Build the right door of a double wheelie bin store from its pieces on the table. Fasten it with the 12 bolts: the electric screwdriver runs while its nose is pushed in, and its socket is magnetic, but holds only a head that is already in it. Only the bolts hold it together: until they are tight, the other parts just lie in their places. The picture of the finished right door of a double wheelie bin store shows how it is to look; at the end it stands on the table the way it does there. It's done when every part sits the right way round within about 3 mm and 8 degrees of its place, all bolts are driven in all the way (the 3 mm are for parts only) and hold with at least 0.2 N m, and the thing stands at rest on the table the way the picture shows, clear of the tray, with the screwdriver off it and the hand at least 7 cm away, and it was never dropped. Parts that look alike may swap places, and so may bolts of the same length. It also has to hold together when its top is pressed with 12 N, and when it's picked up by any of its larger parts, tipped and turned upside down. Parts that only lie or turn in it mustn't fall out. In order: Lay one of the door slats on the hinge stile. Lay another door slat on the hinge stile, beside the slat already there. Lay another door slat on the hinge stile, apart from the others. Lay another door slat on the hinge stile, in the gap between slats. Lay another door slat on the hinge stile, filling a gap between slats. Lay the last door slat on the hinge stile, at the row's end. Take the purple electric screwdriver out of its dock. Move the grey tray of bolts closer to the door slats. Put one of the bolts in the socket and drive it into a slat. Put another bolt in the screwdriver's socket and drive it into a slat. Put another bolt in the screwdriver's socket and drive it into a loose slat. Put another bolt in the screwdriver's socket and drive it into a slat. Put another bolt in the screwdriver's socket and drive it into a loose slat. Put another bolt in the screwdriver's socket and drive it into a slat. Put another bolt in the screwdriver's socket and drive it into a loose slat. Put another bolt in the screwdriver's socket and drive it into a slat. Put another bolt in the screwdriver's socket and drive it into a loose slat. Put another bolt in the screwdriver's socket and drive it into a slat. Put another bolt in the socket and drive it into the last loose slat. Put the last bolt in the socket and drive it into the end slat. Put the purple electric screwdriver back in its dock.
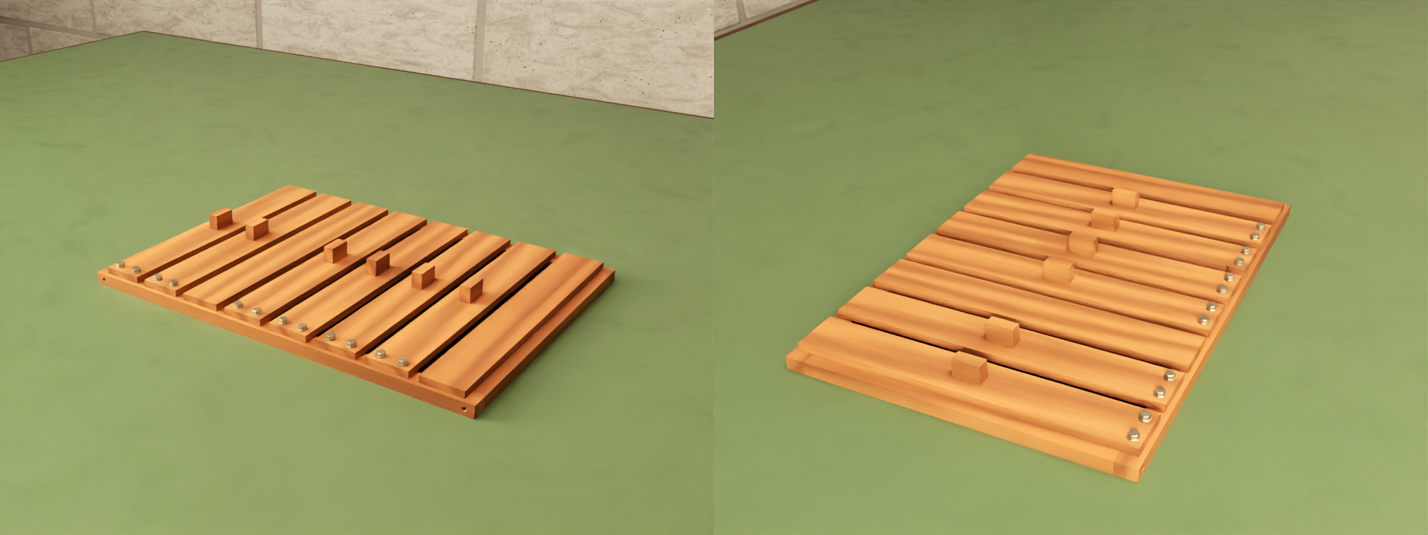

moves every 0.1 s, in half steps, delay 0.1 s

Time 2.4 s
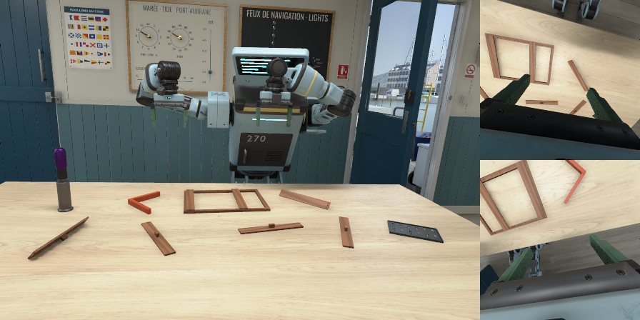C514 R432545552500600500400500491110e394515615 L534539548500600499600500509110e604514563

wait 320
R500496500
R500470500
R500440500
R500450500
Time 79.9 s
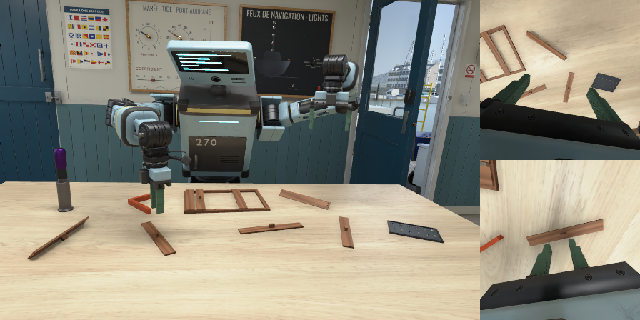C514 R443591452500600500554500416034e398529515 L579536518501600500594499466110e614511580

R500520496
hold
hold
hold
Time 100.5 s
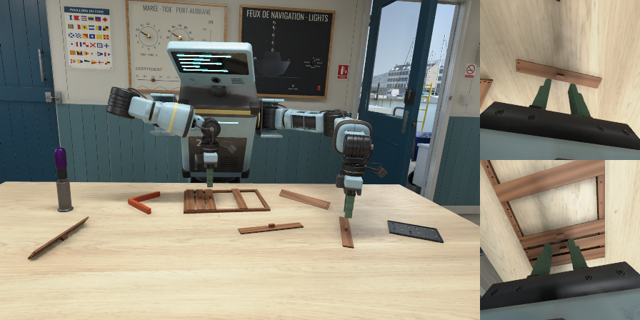C514 R475594525501600500515500401032e400520516 L587598471500600500473500404034e595534547

L501542502
L499526498
R500500500 L499520498
L499512498
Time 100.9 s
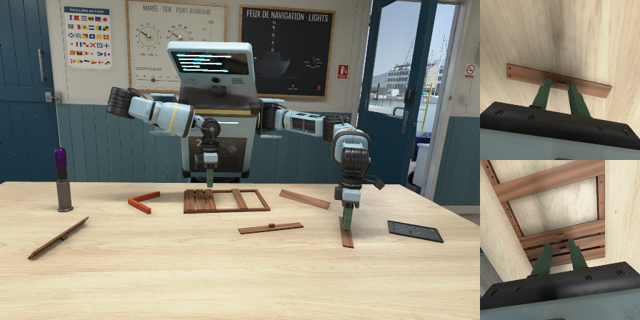C514 R475594525501600501515500401032e400520516 L587607471500600500473500404034e595539547

L500506500
hold
L500500500500500500466
hold
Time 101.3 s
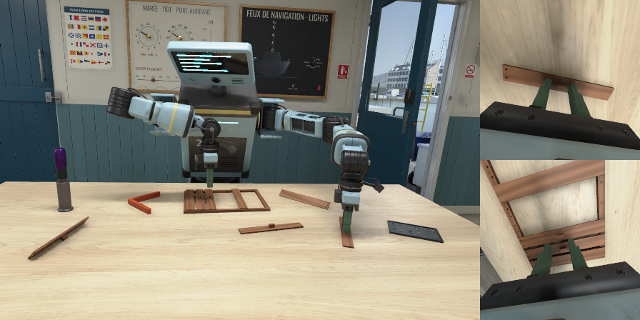C514 R475595525501600501515500401032e400520516 L587609471500600500473500404034e595540546

hold
hold
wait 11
R495500494501504502482 L500494500
R477500480501516506500 L501478502
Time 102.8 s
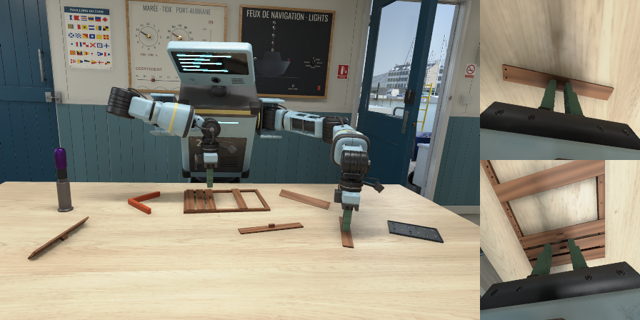C514 R475595525501600501515500401032e400520516 L587609471500600500473500404017e595540546

R456498462501530511500 L496462504
R435498445499542516500e469486509 L482448513500498500500
R423498436499548521500 L464448527500496500500
R420500430496552522500 L444464544500492500500
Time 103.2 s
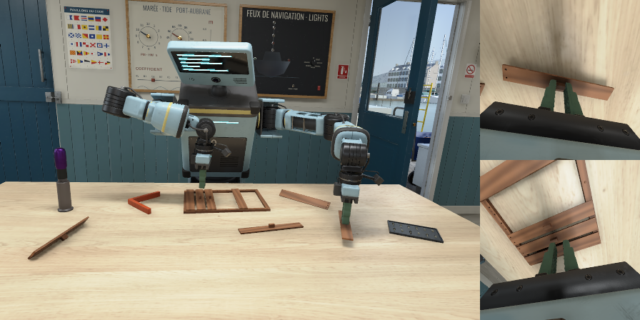C514 R464594516492600502490501400014e393518518 L585600473500600499474499403017e598533549

R419504431495552525500 L426486562503488501500
R417496428492552524500e480490510 L416488564501486502500
R418494429491552522500 L416492564501486502500e516490519
R420494428487550524500 L418496568503486501500
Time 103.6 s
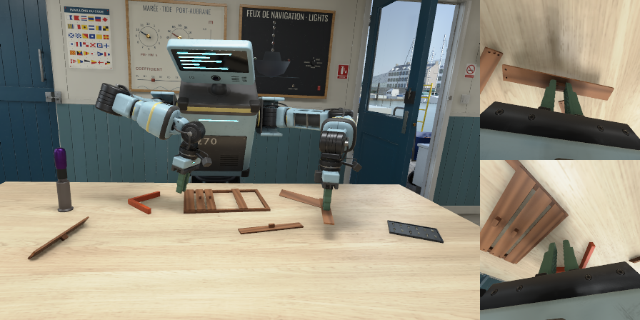C514 R449594503478597504458494409014e390517519 L571596484500600499482499402017e602533554

R424492428486548525500 L418494563500486500500
R421502432486550525500 L418506568503486501500e500496500
R420498430481550525500 L418496563501486502500
R420496428479548526500 L419492565501486502500
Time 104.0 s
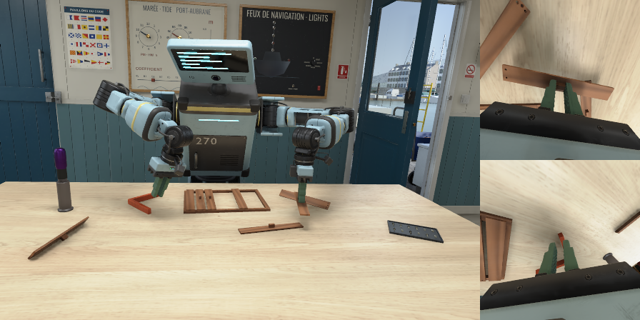C514 R431593488463593506430477432014e389516520 L554596498501600499492499400017e603530556

R421494428479544524500 L421492566500488500500
R420494426477544525500 L422494568500488500500e484488481
R419496427475544526500e525514492 L419494567501486502500
R420496430473544527500 L419494565503486501500
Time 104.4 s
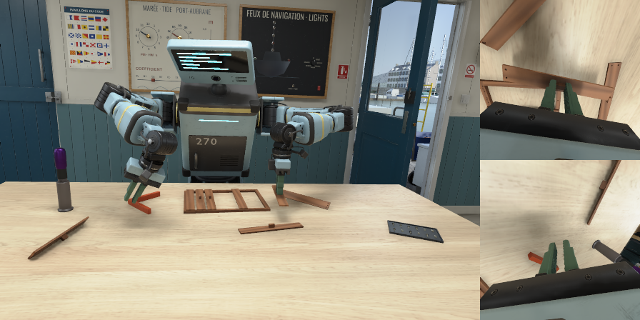C514 R412593470447584509418452469014e392519518 L534595514500600499503499400017e600529552

R425492430470540526500 L415492563502486499500
R424502433469538527500 L414494565500486500500e449484456
R434512444473532522500e529552486 L426502557501488502500
R463522467486518512500 L454516538e467504474
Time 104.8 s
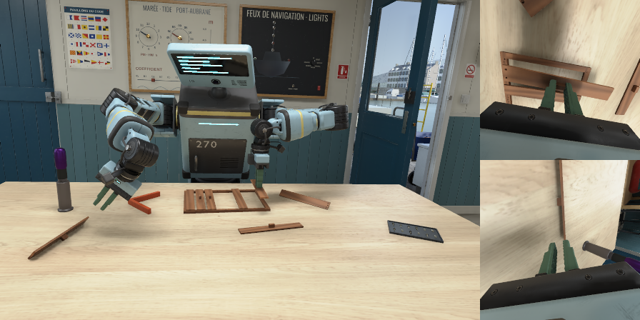C514 R395592456435575510425434506014e399527515 L516593528501600499513499401017e590527543

R487526488496504504500 L480522519
L494512505
R501508502
hold
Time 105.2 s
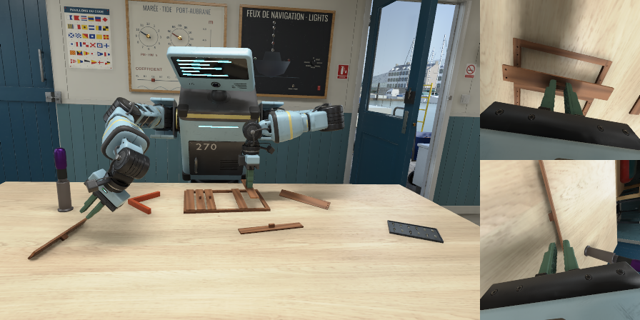C514 R392596453433573510428432512014e399530514 L512597531500600500515500401017e588528541

hold
hold
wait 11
L500504500
L497516499499498498500
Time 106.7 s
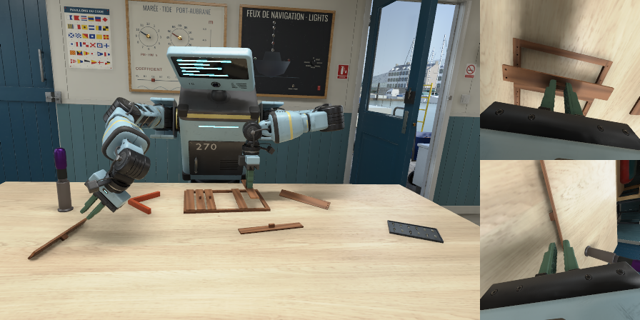C514 R392596453433573510428432512014e399530514 L512597531500600500515500401017e588528541

L496528500
L496534500
L498534501502500499500
L500526500
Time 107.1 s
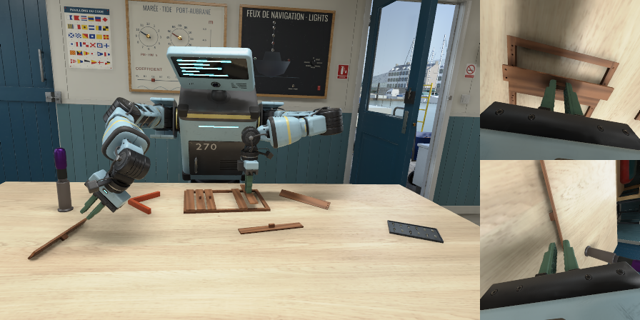C514 R392596453433573510428432512014e399530514 L511603531501600500516499401017e586531540

L500516500
L500506500
hold
hold
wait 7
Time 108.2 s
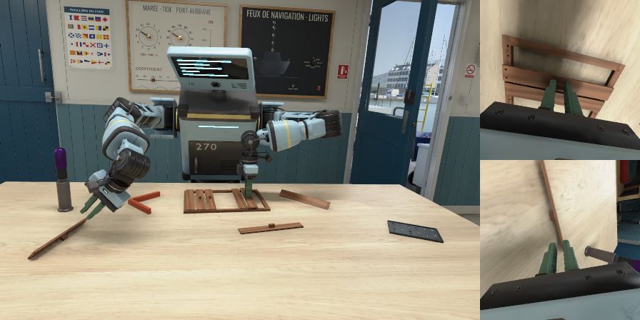C514 R392596453433573510428432512014e399530514 L512606531501600500516500401017e586533539

hold
L502502499499500498500
L502504499
hold
L501502502
hold
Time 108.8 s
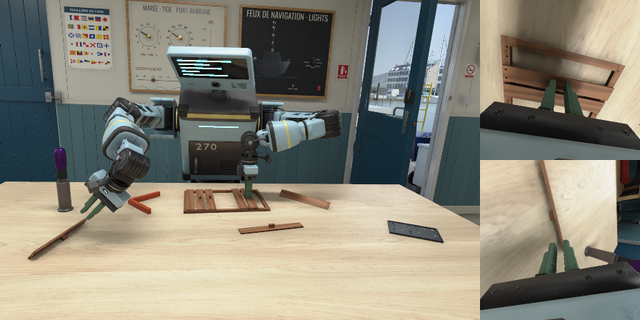C514 R392596453433573510428432512014e399530514 L512606531502600500516499401017e586534539

hold
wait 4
L500500500500500500515
hold
hold
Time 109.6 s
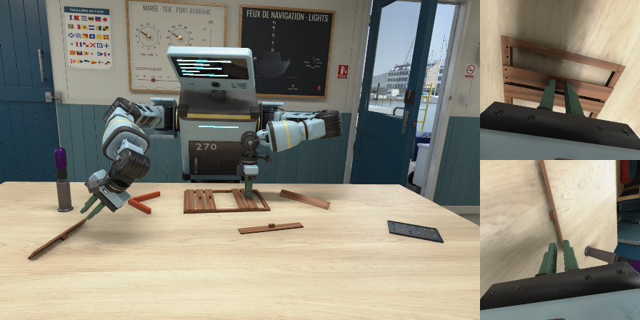C514 R392596453433573510428432512014e399530514 L512606532502600500516499401026e586534539

hold
L500496500
L500476500
L498454501
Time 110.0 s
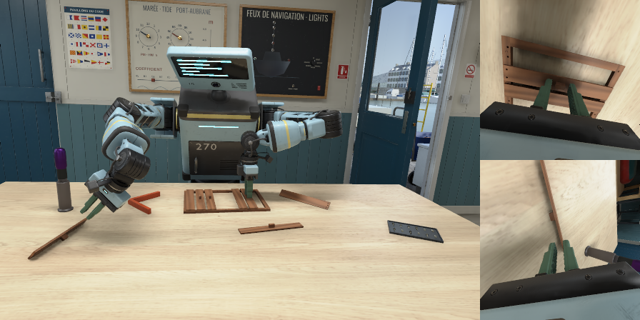C514 R392596453433573510428432512014e399530514 L512604532502600500516499401032e586533539

L496444502e500462504
L498448501
L500470500
L500492500
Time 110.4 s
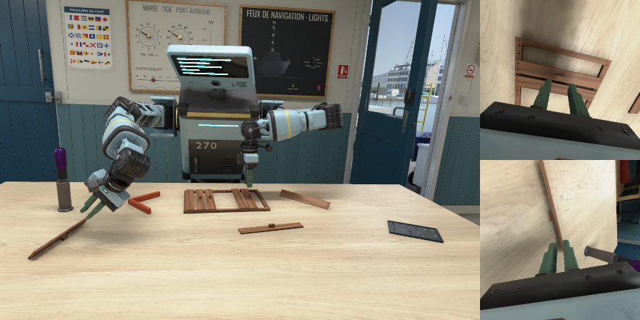C514 R392596453433573510428432512014e400530514 L512595532502600500516499401032e586526540

hold
hold
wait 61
R494508501
R483518502e483518502
